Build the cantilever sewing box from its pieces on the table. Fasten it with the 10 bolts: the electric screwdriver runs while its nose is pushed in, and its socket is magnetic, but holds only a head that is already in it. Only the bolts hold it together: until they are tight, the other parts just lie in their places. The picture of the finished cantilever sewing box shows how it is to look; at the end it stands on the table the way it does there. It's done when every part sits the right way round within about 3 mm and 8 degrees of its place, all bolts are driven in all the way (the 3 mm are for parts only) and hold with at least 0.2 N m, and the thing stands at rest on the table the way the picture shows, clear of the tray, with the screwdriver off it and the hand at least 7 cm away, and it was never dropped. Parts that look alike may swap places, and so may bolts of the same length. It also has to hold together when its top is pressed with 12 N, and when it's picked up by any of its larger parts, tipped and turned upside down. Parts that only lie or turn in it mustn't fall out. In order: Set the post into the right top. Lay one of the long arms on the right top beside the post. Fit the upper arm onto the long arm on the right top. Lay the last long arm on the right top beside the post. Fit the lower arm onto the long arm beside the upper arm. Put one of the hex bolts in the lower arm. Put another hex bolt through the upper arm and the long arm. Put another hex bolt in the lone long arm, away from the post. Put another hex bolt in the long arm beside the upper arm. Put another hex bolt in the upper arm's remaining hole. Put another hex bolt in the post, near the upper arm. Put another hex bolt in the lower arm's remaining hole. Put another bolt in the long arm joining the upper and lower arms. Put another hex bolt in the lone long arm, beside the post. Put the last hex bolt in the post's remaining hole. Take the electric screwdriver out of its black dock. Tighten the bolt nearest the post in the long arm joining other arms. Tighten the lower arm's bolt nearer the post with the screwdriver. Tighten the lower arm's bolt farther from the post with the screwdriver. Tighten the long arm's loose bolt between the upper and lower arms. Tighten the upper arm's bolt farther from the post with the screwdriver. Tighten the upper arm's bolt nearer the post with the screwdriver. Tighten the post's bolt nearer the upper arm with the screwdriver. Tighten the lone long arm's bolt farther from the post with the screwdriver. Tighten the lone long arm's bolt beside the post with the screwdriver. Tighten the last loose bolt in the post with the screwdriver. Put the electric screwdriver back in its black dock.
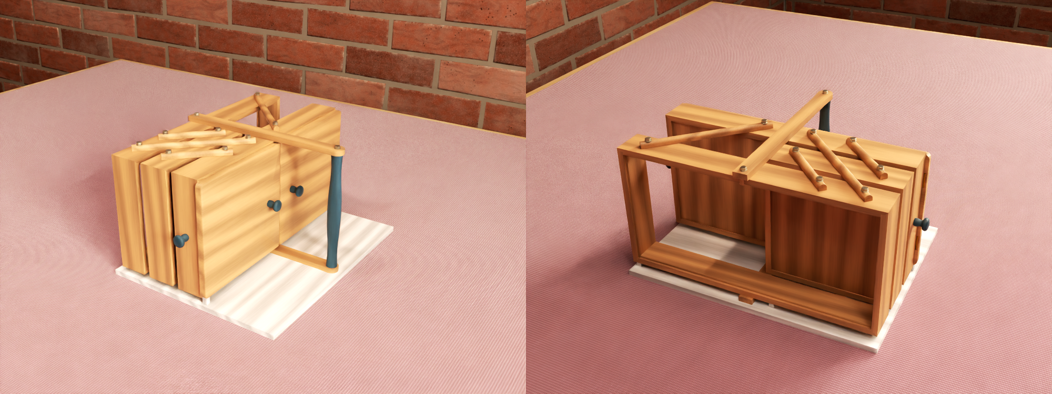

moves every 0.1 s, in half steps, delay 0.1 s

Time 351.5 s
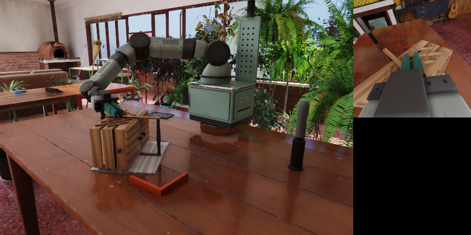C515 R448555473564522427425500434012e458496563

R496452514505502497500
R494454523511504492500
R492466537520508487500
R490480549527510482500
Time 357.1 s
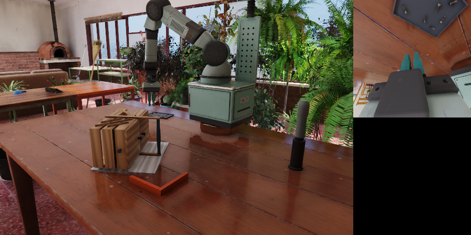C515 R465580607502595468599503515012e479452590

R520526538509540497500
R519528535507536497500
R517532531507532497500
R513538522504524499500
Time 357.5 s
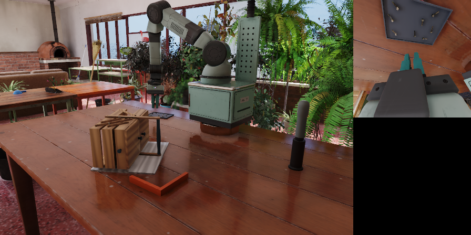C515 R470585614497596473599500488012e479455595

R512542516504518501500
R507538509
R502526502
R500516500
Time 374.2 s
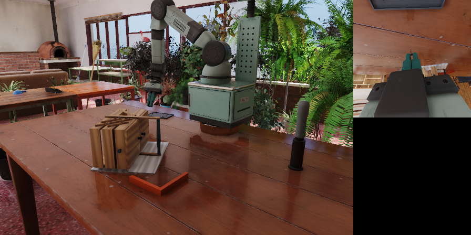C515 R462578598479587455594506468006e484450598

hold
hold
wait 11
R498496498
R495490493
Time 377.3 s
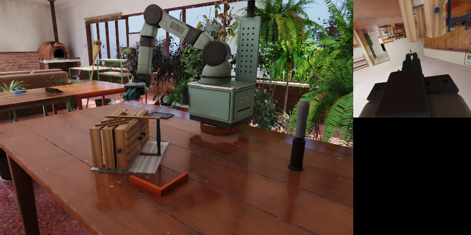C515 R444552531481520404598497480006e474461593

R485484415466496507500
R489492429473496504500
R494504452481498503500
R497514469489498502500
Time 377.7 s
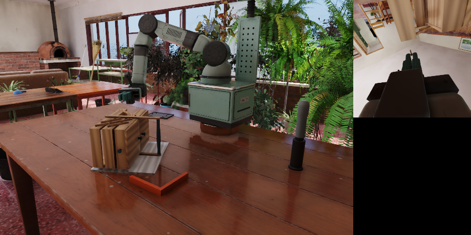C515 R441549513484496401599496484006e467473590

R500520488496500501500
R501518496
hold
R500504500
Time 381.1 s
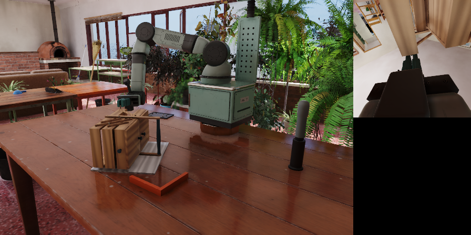C515 R441554509484491402599496485006e464482588

R500504500
R500506500
R500508500500500500515
R500506500500500500506
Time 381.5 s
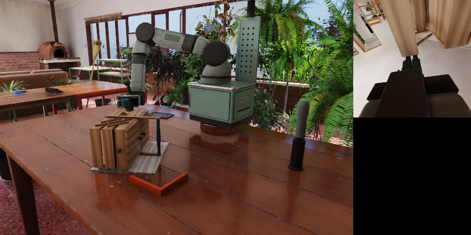C515 R441555509484491402599496485006e464482588

hold
hold
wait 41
R500498500
R500490502
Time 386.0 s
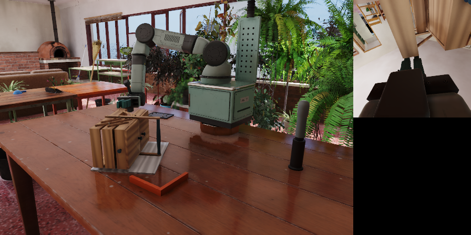C515 R441556509484491402599496485012e464483588

R501482506
R499480516504500501500
R500484526510500502500
R499494546519500505500
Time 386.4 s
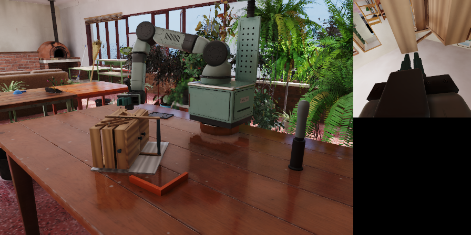C515 R441553511484492402599497485012e465480589

R500506565525500506500
R501514581531498507500
R504520590535498508500
R505522594539498510500
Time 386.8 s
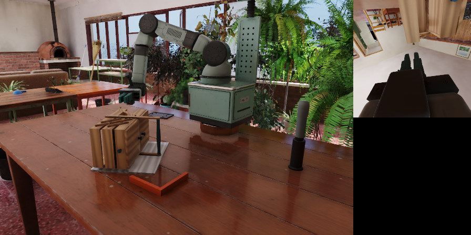C515 R441553523485508402599503485012e469470592

R507526594539496508500
R507526594537494508500
R509526595537494508500
R513526593537494508500
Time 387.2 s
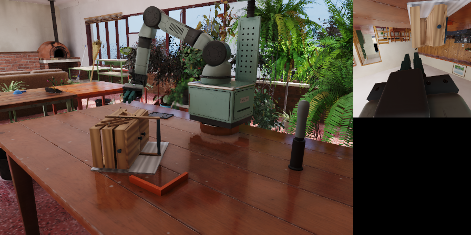C515 R442558542486533407599513489012e474461593

R515526594538494506500
R518526592538492506500
R519528596539492506500
R521528595538490506500
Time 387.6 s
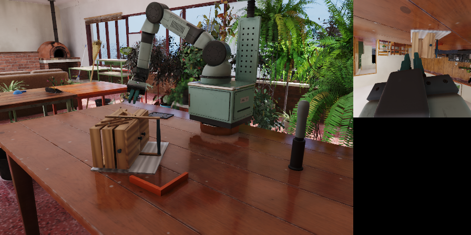C515 R445564562487555418598520498012e478455594

R521528593538490504500
R522526591538490504500
R524526591538488504500
R528528592536488502500
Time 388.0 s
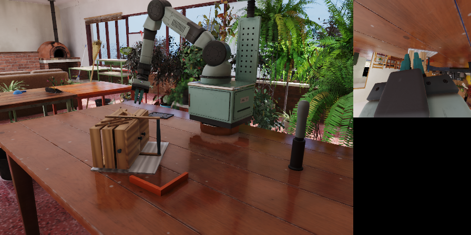C515 R449569581489575434597523510012e480452594

R530528592536488502500
R530528590536488502500
R532530592536486500500
R534530591537486498500
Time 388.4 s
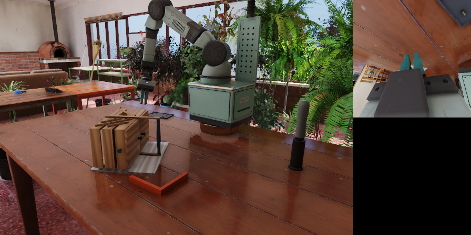C515 R455575600492589454595521524012e481451594

R536532591537486498500
R538536591537486498500
R540540590537486498500
R537542583535486498500
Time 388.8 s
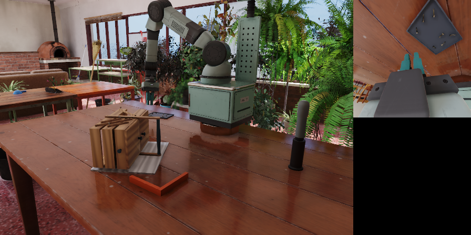C515 R461580616496597475592513536012e480453595

R535546572531488497500
R522550550521492497500
R514548529512496498500
R504536511
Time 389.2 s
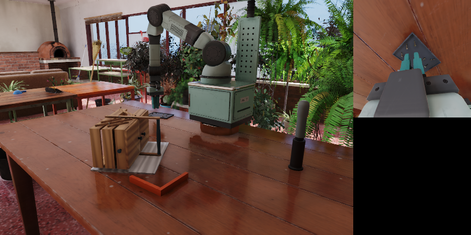C515 R469590633500600498589501547012e479458600

R502522502
R500510500
hold
hold
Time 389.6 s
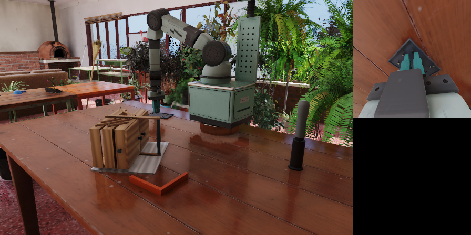C515 R469596635500600500588500547012e478462603

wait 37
R502502502
R503504505500502500500
R505506505
R504508503
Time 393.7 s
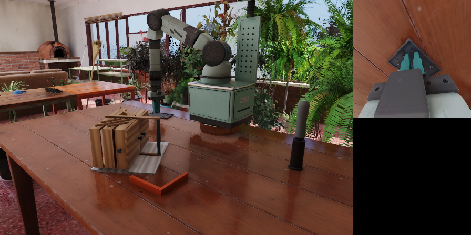C515 R470596635500600500588500547012e478463603

R502508500
R500508500
R500506500
R500504500
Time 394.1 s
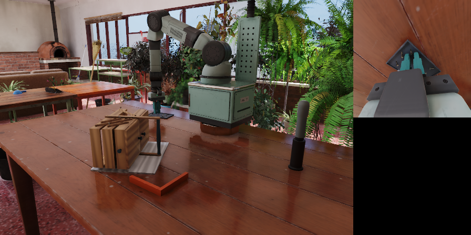C515 R470598635500600500589500546012e478464604

R500502500
R500502500500500500488
hold
hold
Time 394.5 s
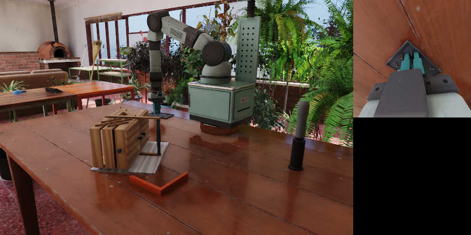C515 R470598635500600500589500546009e478464605

hold
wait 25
R500496500
R500486500
R498472498
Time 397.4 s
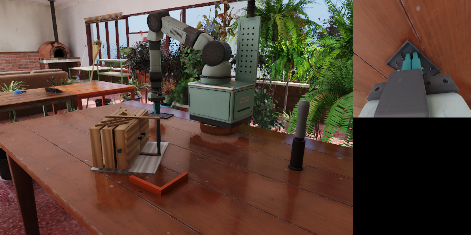C515 R470598635500600500589500546006e478464605

R492454487496500497500
R481444467490500496500
R469444440485502493500
R460448421479502491500
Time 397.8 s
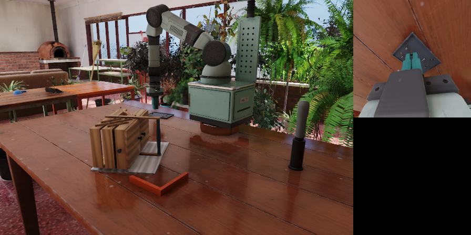C515 R468589631501600496589501546006e478458598

R452452409477502490500
R452460407476502488500
R453462403475500490500
R455462402473500490500
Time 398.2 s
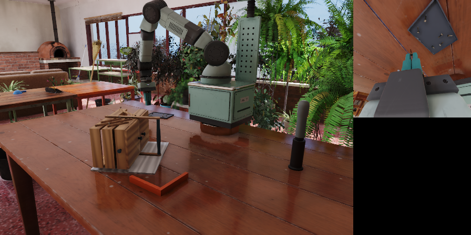C515 R458579612509598480589501545006e475454585

R455462404475502490500
R455464402474502488500
R456466398474502488500
R460468398475502490500
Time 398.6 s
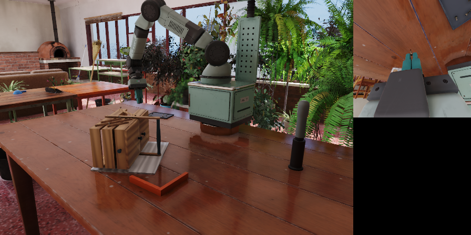C515 R449571592516592463590502544006e474453577

R462470397475502490500
R462470397475500490500
R464472395475500490500
R467472393475502490500
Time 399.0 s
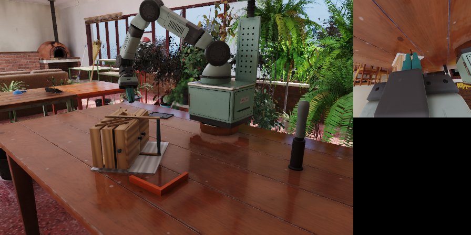C515 R441565571523583448590502543006e472455572

R469474394475502490500
R471474392475502490500
R473474390477500490500e487518468
R475474391477502490500
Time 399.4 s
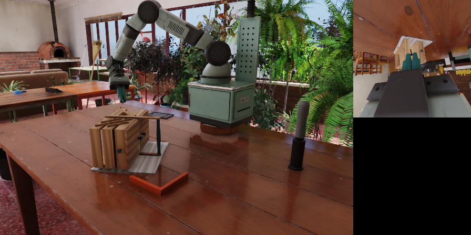C515 R436560551527572437591503542006e470457567

R477476391479502491500
R479478391479502491500
R481480390479500491500
R485480392479500491500
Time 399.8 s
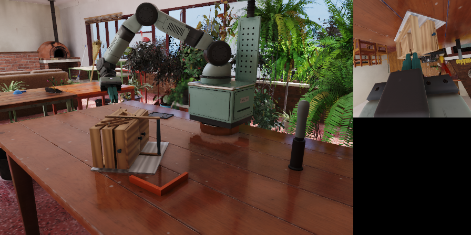C515 R431555526532559426591502541006e468461560

R489482391479502491500
R492482389481502491500
R496484388481502493500
R498484388481500493500
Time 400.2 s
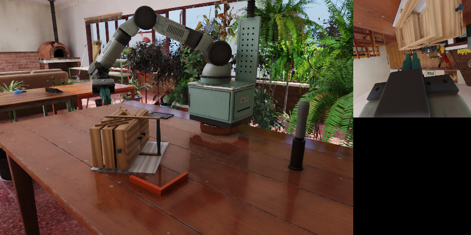C515 R429551503535546418591501540006e466466554

R502484389481502491500
R504484389483502491500
R508486388483502491500
R509488394483500493500
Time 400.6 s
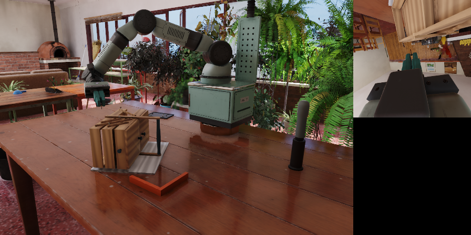C515 R430548480537533413592501540006e465471547

R511494394483500493500
R511498405485502493500
R513506419489502494500
R512514439490500496500
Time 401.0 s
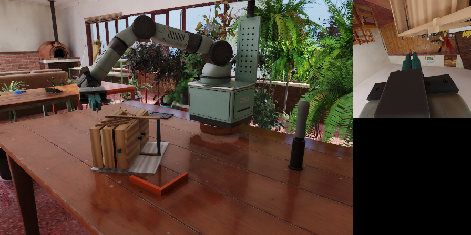C515 R432547462539522411592501540006e464479539

R505522466
R503528482
R501524496500502500500
R500516498
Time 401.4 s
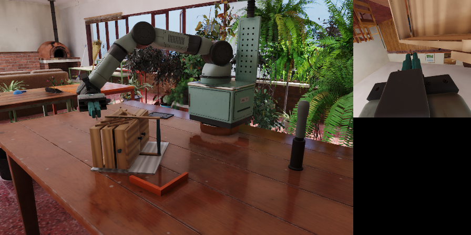C515 R434551453539518410592501540006e463485535

hold
hold
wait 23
R500502500
R502506500
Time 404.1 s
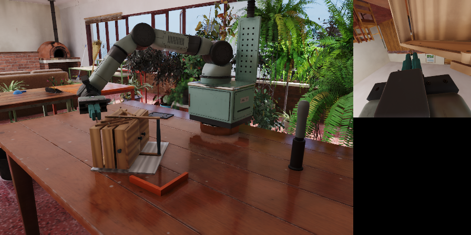C515 R434553453539518409592501539006e463487535

R502508500
R502508500
R500506500
hold
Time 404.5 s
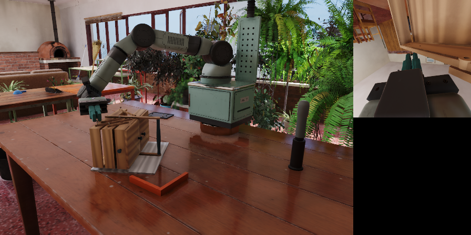C515 R434554453539518409592501539006e463488535

hold
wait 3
R500502500
R500504500
R500506500
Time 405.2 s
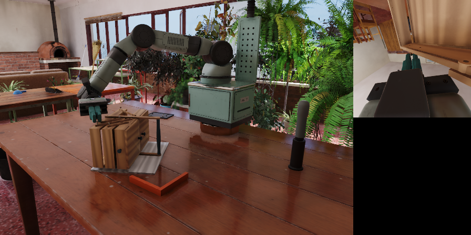C515 R434555453539518409592501539006e463488535

R500506500500500500515
R500506500500500500506
hold
hold
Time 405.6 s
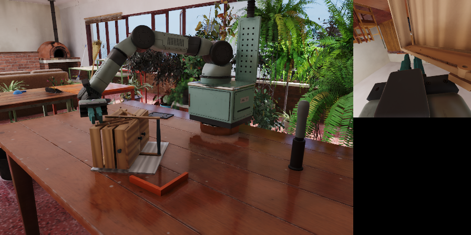C515 R434556453539518409592501539015e463489535

hold
hold
hold
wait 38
R498494502
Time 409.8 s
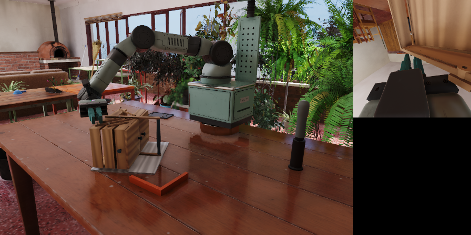C515 R434556453539518409592501539012e463489535

R497484504
R496474512
R497468520502500500500
R493472541506500501500e506458513
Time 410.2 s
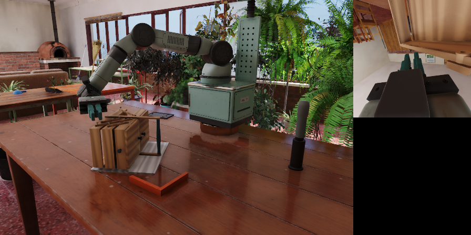C515 R433552454539518409592501539012e463487535

R491480567512500504500
R490492589515500507500
R492498602517500507500
R492506610517500507500
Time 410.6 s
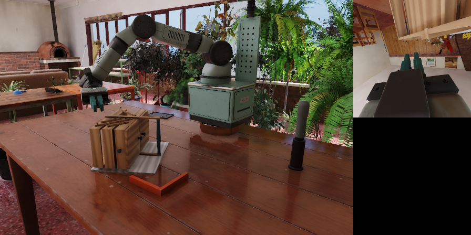C515 R431549469537527411592500539012e464478540

R496510611519498507500
R499514609519498505500
R500514611519500505500
R504518614521500507500
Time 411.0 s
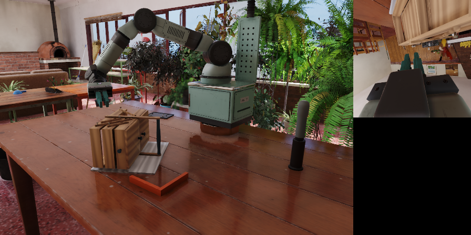C515 R431551492536540416592499539012e465470548

R508518611521500507500
R510522611521500507500
R513520609521500507500
R515520610523500508500
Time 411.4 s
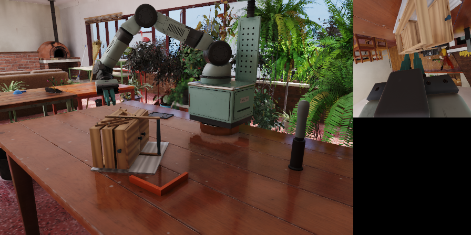C515 R432555514533553422593499538012e467464556

R516520612523500508500
R519522608523500508500
R521524607523500508500
R523526609525500510500
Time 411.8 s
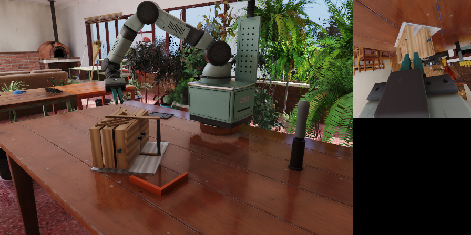C515 R435559537529567431593498537012e469459562

R525526609525500510500e510484514
R527524608525500508500
R529526608525500508500
R529526606525500508500
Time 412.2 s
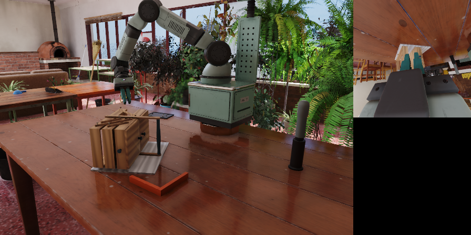C515 R440564560524579444593498537012e471456565

R529526608527500510500
R531528610527502510500
R531532608527502510500
R534534605527502510500
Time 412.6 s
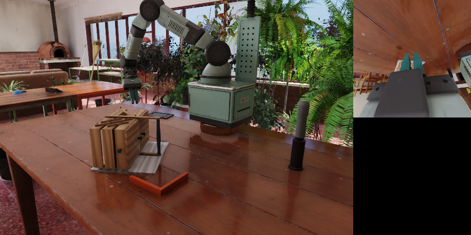C515 R446570582517589459594499535012e473454570

R536532603529500511500
R536532603527500510500
R538532605527502510500
R538536603527502510500
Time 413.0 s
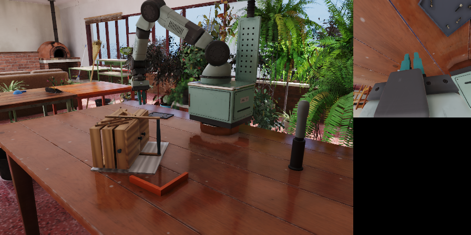C515 R453577604510597476594499535012e474454576

R539540599527502510500
R537544595525502508500
R533546582521500507500
R526550563517500507500
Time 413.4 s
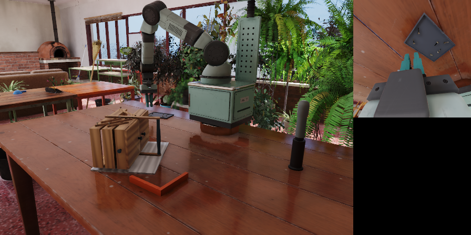C515 R461585623503600493594499533012e474456586

R516552541511500506500
R505542517
R501530506502500500500
R500516500
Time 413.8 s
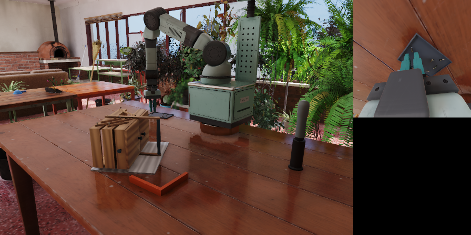C515 R464594631500600500594500533012e475462596

hold
R500502500
hold
hold
